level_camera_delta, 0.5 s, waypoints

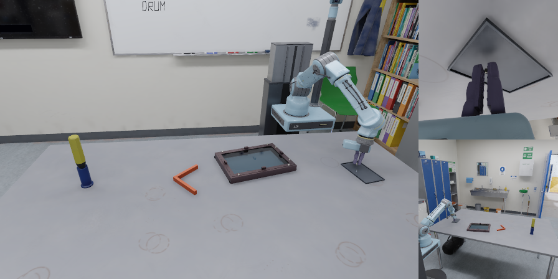R 666 624 941, -9 98 -15, 92 2 -39, 6. Base. Camera 1414, 0 48 88, 100 0 0

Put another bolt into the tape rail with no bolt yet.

R364460508517451532494 B500500500
